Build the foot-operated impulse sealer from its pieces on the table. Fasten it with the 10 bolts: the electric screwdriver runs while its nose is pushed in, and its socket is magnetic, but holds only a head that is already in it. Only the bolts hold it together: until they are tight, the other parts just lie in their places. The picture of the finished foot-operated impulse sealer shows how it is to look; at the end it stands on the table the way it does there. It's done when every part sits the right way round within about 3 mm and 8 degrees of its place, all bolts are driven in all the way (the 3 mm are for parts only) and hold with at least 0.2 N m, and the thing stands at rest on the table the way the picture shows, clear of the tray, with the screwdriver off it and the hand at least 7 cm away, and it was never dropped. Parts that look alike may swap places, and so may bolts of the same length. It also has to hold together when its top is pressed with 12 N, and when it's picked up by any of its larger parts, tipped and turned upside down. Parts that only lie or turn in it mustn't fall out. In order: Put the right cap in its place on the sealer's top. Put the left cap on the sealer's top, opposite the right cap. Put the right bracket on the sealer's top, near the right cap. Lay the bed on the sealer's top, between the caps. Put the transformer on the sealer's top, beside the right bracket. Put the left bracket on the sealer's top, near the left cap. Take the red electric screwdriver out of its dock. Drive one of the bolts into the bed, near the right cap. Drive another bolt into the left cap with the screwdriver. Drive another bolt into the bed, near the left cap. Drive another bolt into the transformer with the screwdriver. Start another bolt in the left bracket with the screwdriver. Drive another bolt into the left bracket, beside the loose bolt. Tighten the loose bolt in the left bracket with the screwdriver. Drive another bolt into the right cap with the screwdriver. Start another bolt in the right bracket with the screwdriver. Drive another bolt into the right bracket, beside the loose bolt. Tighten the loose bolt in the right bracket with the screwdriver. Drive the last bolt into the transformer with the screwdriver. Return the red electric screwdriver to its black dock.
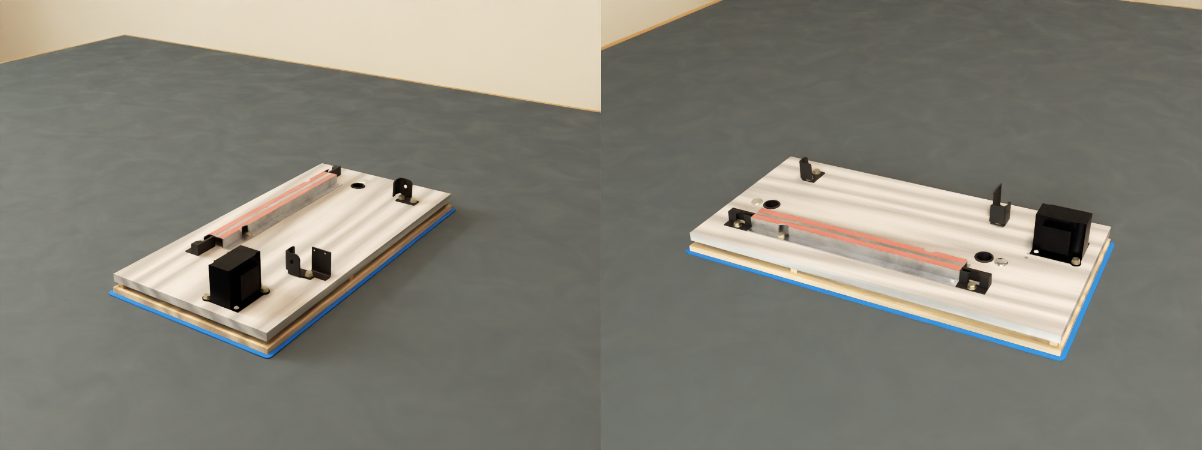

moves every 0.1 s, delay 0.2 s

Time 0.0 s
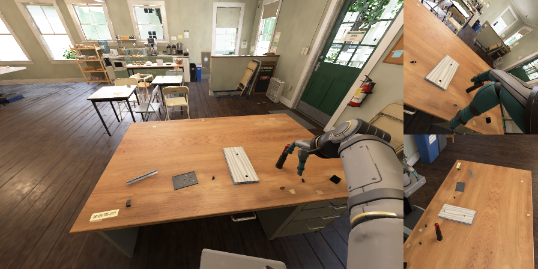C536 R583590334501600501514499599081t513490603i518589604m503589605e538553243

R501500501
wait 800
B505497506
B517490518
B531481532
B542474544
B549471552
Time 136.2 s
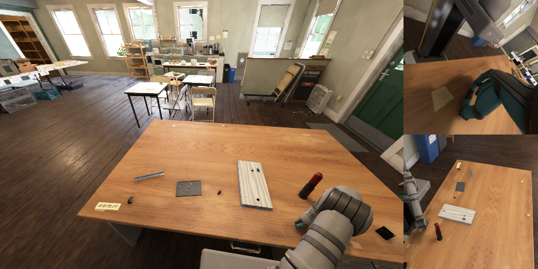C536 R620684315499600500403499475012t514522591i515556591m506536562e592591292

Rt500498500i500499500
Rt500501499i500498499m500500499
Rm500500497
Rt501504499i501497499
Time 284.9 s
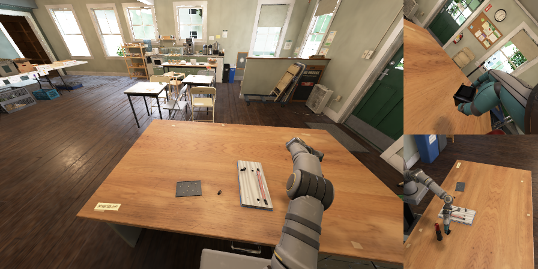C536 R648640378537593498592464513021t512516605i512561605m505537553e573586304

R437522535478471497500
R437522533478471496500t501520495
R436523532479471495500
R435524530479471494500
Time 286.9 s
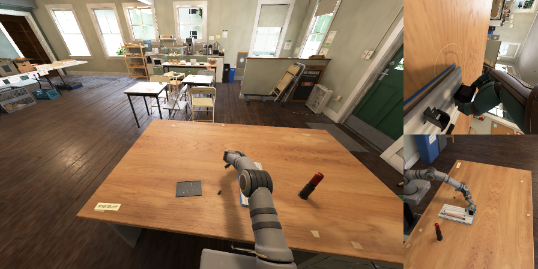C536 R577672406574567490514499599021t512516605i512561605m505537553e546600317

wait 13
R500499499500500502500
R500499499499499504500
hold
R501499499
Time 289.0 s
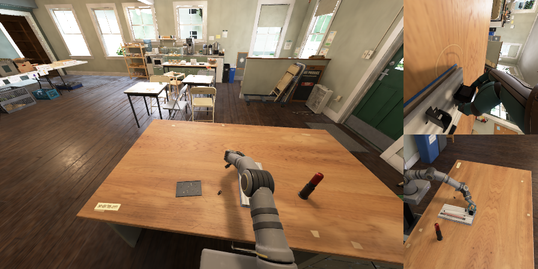C536 R576673406571569490513501599021t512516604i512561605m505537553e548600317

hold
Rt500520495
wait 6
R500501500
hold
hold
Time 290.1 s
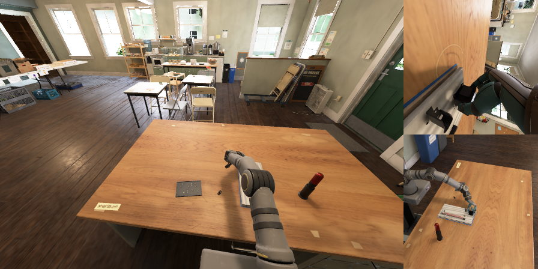C536 R576673406571570490514501599021t512516604i512561605m505537553e548600317

R500500499
hold
Rt502520495i503481495
Ri503482495
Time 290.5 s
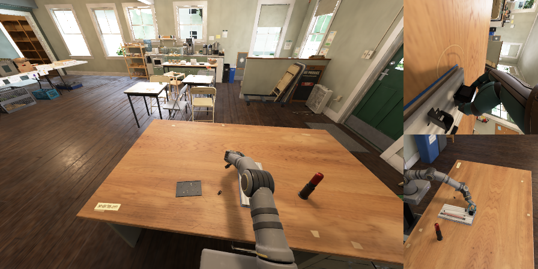C536 R576673406571570490514500599017t512518604i512558605m506537553e548600317

hold
hold
Ri503481494
Rt502519495
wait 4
R501500500
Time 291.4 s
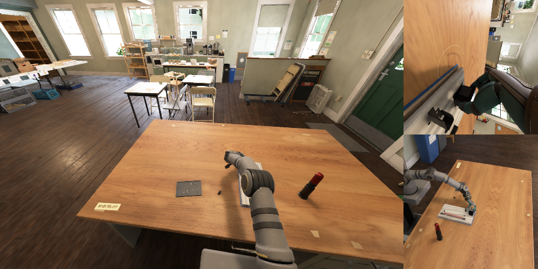C536 R576673406571570490513500599016t512519604i512558605m506537553e548600317

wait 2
Rt501510498i502490498
Rt500500501i500501500
Rt500499500i500502500
Rt500498500i500502500
Rt500497499i500503500m500500501
Rt500497500i500503500
Rt500492500i500508500m500499504
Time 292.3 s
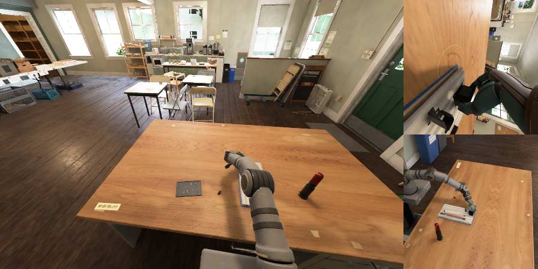C536 R576673406571570490514501599021t512516604i513561605m506537553e548600317

Rt500492500i500509500m500500505
Rm500500505
Ri500504500m500500505
hold
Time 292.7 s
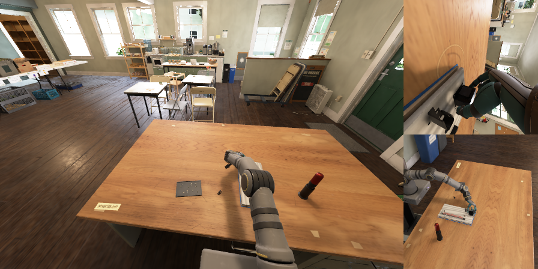C536 R576673406571570490514501599033t512508604i513570605m506537558e548600317

hold
R499498500m500500501
R497495500
R494490501
R492485501
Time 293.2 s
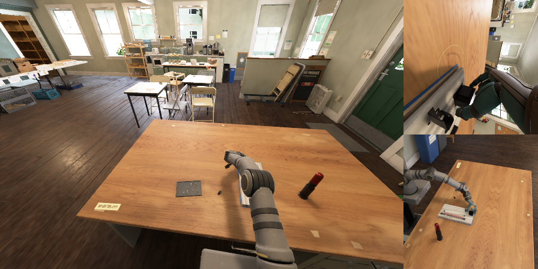C536 R576673406571570490514500599035t512507604i513572605m506537562e548600317

R491479501
R492473501
R494474500
R496482500
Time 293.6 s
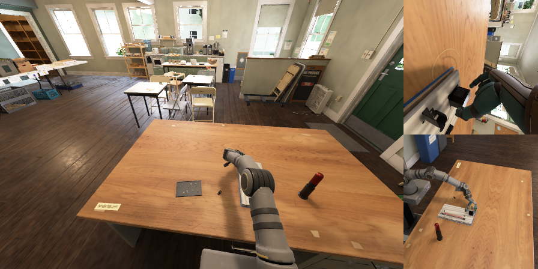C536 R573668407571570490513500599035t512507604i513572605m506537562e547597316

R498490500
hold
hold
hold
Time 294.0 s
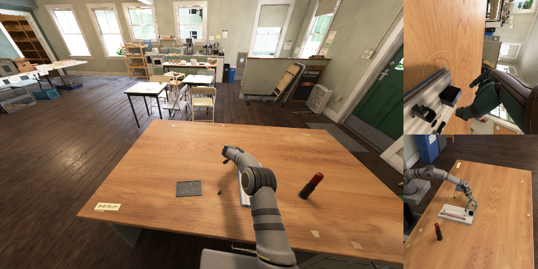C536 R572664407571570490514500599035t512507604i513572605m506537562e547595315

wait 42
Ri500501500
Rt501496501i500505501
Rt500490501i500511500
Rt500486500i500514499
Rt500487498i500511498
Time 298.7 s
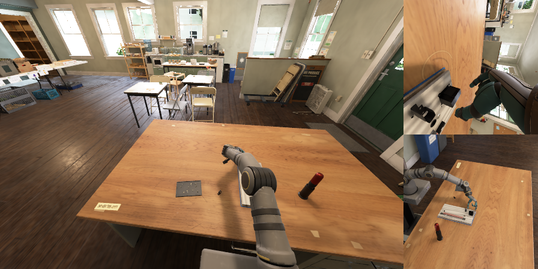C536 R572663407571570490514500599042t512502605i512578606m506537562e547595315

hold
hold
hold
hold
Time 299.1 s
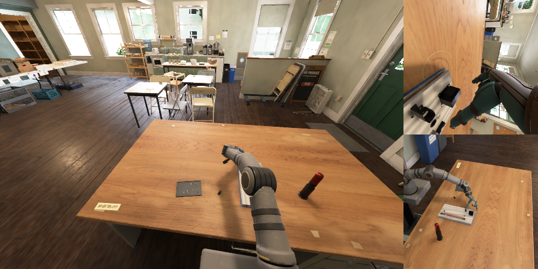C536 R572663407571570490514500599061t512490603i512589604m506537562e547595315

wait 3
Rt500504501i500499500
R498499497500498500500t500509500i500494502
R495498494501494500500t500513495i500489497
R490497488501489501500t500514489i500485490
R485497482501485502500t500511487i500488487
R480498475501480504500t501506493i501493492
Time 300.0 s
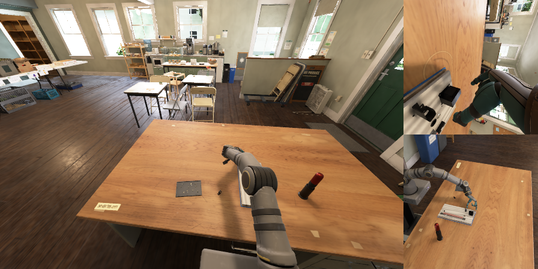C536 R571663406572570494509500600040t512504600i512575602m506537562e547591314

R475499468500475505500t500507498i501495500m500500499
R472500464499471507500t501514497i502487498m500500497
R469502461497469508500t501520494i502481494
R469504460495468509500t502518494i503484491m500500497
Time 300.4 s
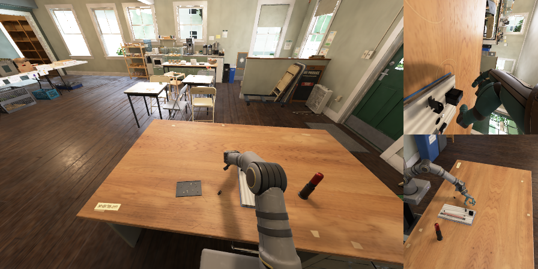C536 R564662399568572511486498599024t513514592i514565595m506537561e547579307

R468505460493468510500t500492500i499508499m500500503
R468506460491469510500t499484502i498516502m500499503
R468507460490469511500m500500503
R469508462488470511500i499506501
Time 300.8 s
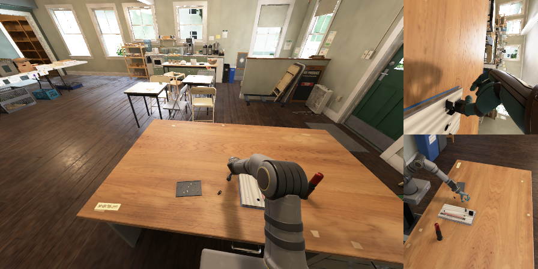C536 R554664388555579527455501589018t514519590i514561591m506536561e551569298

R469509463487470512500
R470509465485471513500t500499500
R470510467484472513500
R470510468483474514500
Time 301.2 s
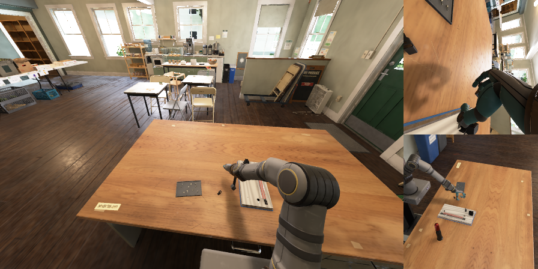C536 R544667377537588531430505571028t513511590i513567591m506536562e562567293

R470511469482475514500
R471512470482476515500
R473513472481477514500
R476515475482480513500
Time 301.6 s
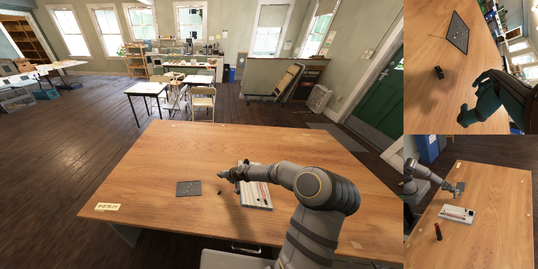C536 R535671366518596521413505550028t513511590i513567592m506536562e570570292

R478516479484483511500
R483519483487487509500
R487521487490491507500e503519516
R492520492
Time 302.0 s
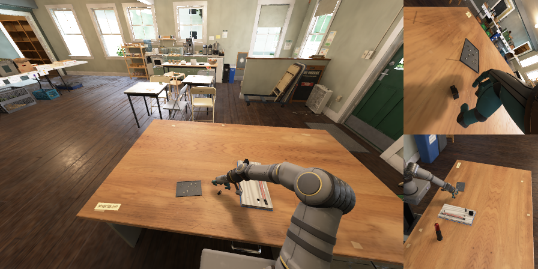C536 R527676359503600506405501532028t513511590i513567592m506536562e574576297

R496517496496497503500
R499513498
R500509499
R500506500500500500500
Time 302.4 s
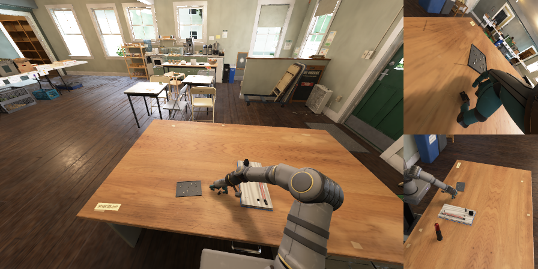C536 R525682356499600500404499527028t513511590i513567592m506536562e574581300

hold
hold
hold
hold
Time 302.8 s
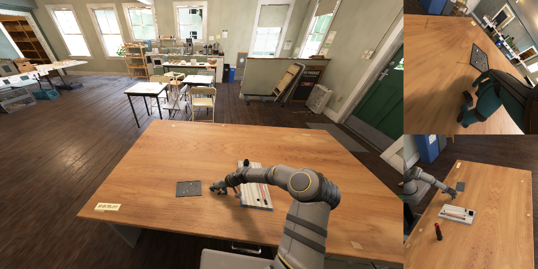C536 R525683356499600500404499527028t513511590i513567592m506536562e574582301

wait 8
R501500500
R501502499
R500502500
R498502500
R497501501
R496500501
R495498502
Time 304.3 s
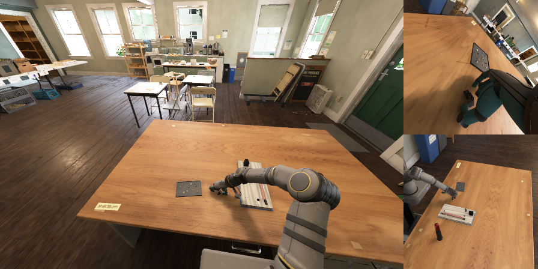C536 R525684356499600500404499527028t513511590i513567592m506536562e574582301

R493495502
R492491502
R492489502
R492492502
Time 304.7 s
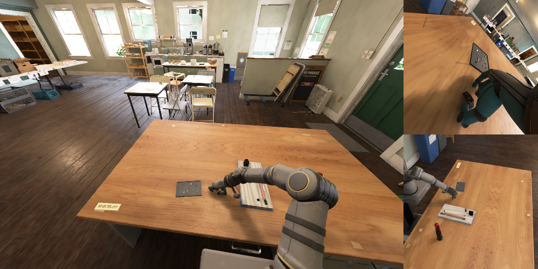C536 R523683357499600500404499527028t513511590i513567592m506536562e573582302

R493498502
R494504502
R495507502
R497503502
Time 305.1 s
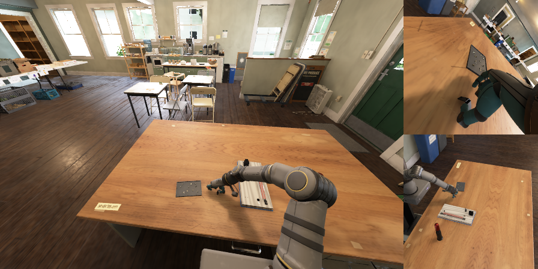C536 R521681357499600500404499527028t513511590i513567592m506536562e572581302

R499495501
R500487500
R501483499
R501479499
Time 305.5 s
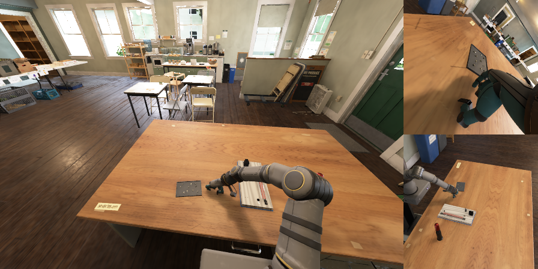C536 R520682358499600500404499527028t513511590i513567592m506536562e571581302

R501477499
R501480499
hold
hold
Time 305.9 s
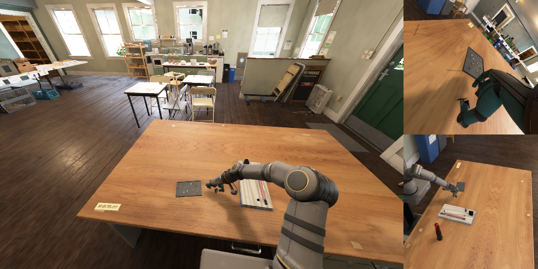C536 R520676358499600500404499527028t513511590i513567592m506536562e570577299

hold
hold
hold
hold
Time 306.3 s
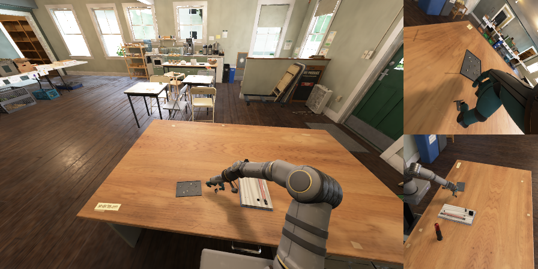C536 R520674358499600500404499527028t513511590i513567592m506536562e570576299

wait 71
R500499500t500502500i500498500
R500499499497502501500t500503500i500497499
R501498497494505502500t500507499i501493498m500500498
R502498495490508504500t501513497i502488496m500500497
R503499493487512506500t501514497i502487496
R503499492482516508500t502514496i502487496m500500497
R504500492479520510500t502511497i502490498m500500497
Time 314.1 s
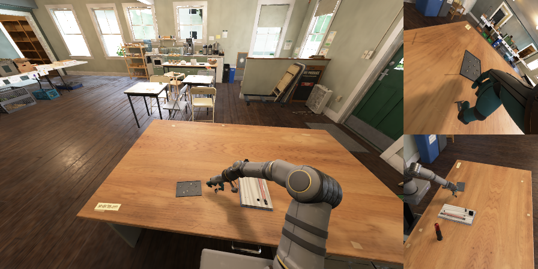C536 R520673357497600494405499532014t513521589i515557589m506537560e570576299

R505500494477523512500t501509498i501492499
R506501498477525513500t501507499i501494500m500500497
R507502503479527514500t501507498i501494499
R509503508480528515500t501506498i501494499m500500498
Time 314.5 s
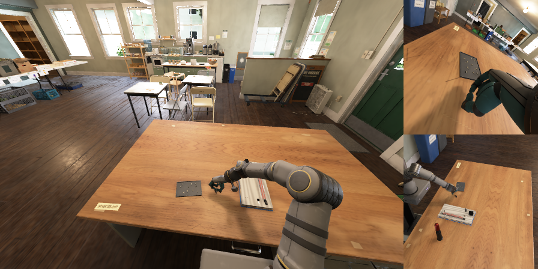C536 R521673354484596476414498550000t515534586i517545586m506537557e572578299

R511504513482529515500t499492504i498507505m500500505
R513505518485529515500m500501506
R513506521488527514500m500500505
R512507520491524512500i499503500m500500504
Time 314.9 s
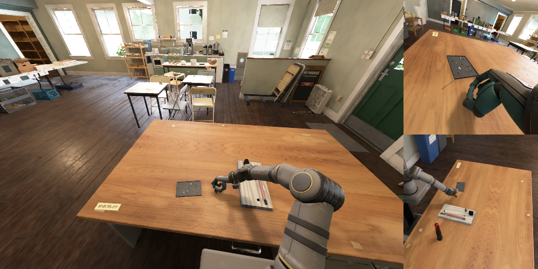C536 R523674356462585465432500573000t515533589i517547590m506536557e577583300

R508509517494518510500
R504510511497513507500
R500510506
R499508503
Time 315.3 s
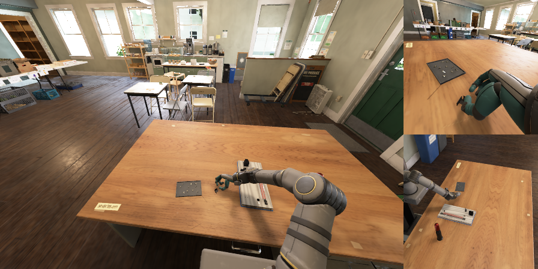C536 R525676361444576468451500587004t514527591i515552591m506536562e581588300

R499505501500502501500
R499502500
hold
hold
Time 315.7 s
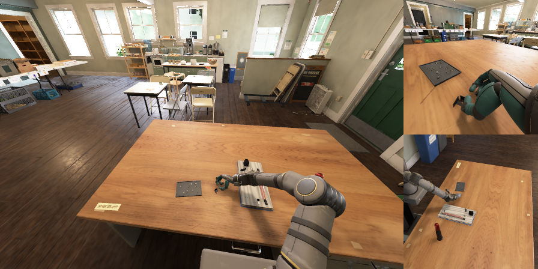C536 R525678363440574470455499589004t514527591i515552591m506536563e582591301

hold
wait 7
R499502499
R497505498
R494509497500499499500
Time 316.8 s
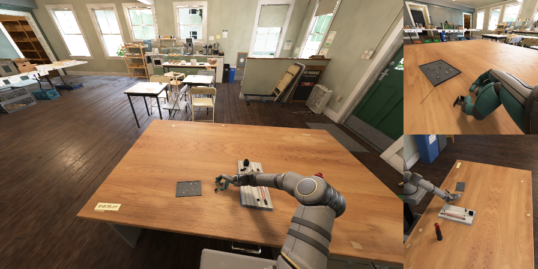C536 R524678362440574471455499590004t514527591i515552591m506536563e582591301

R493511496
R493511496
R494509496
R496506497
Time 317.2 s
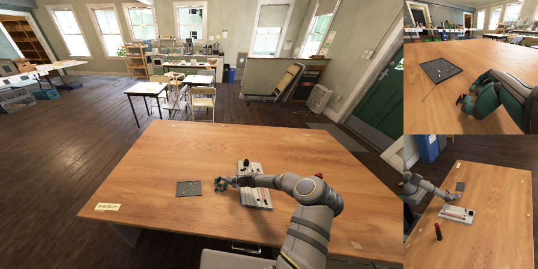C536 R523681361441575470455500589004t514527591i515552591m506536563e582592301

hold
hold
R500500500
hold
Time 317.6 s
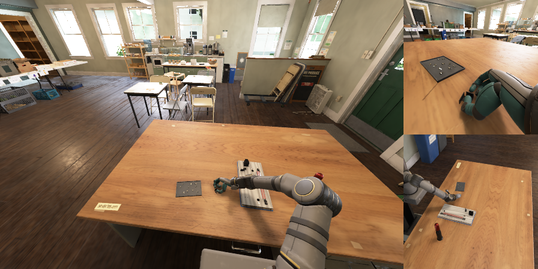C536 R522683361441575470455500589004t514527591i515552591m506536563e583593302

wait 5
R500500501500500501500
Rt500505500i500497501
Rt500506500i500496501
Rt500506500i500495500
Ri501494500
Rt500503500i501494500
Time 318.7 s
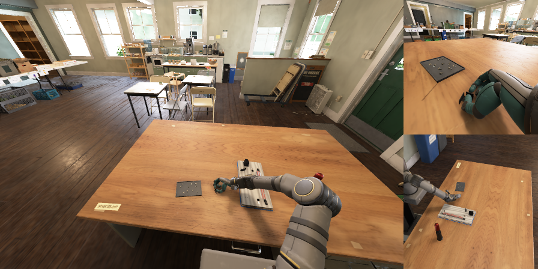C536 R521683361440574470455499589000t514532591i515549592m506536563e583594302

Rt500503499i500495499
Rt500500499i500499499
Rt501501498i501498498m500500498
Rm500500497
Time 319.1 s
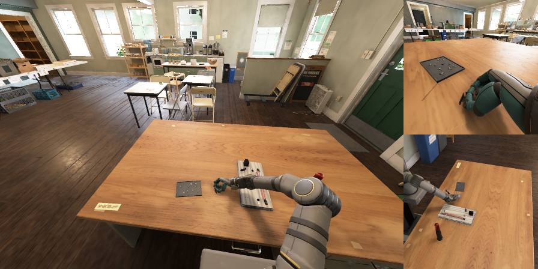C536 R521683361440574470455499589000t514534591i516544593m506536563e583594302

Rt501503499i501497499
Ri500497499m500500497
Rm500500497
hold
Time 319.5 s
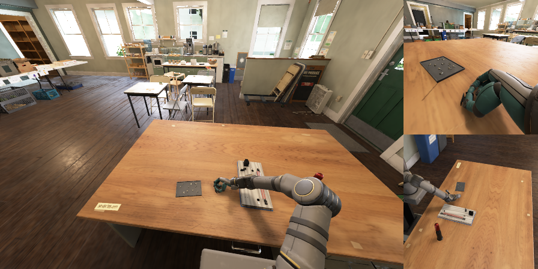C536 R521683361440574470455499589000t515534590i516544592m506537560e583594302

Rm500500498
hold
hold
hold
hold
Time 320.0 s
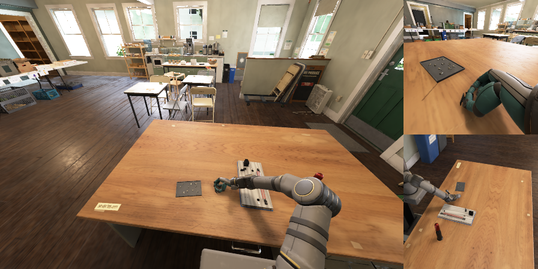C536 R521683361440574470455499589000t515534591i516544592m506537557e583594302

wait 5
R501497500499500500500
R502491499497500500500
R505486499493500501500
R509482498487500501500
R514481498479500500500
R519481497472499498500
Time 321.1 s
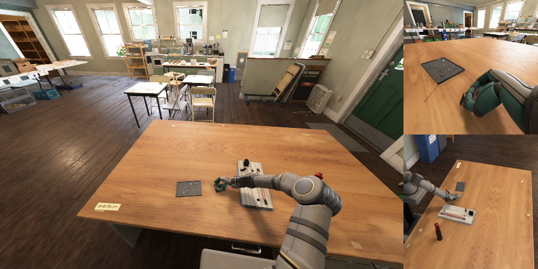C536 R523680361440572466455504589000t515534591i516544592m506537557e581591302

R522482496467500496500
R524484495464501493500
R524485495463502490500
R523487495463502488500
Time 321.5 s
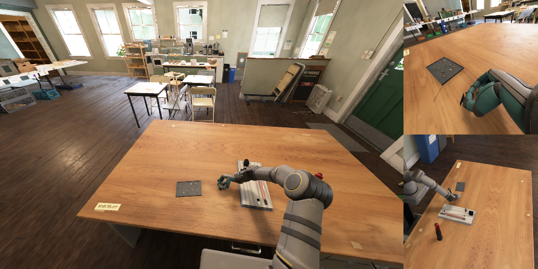C536 R528674359441561446455531584000t515534591i516544592m506537556e573587305

R522488495464503485500
R521489494466503482500
R521490494468504479500
R520490494469505477500
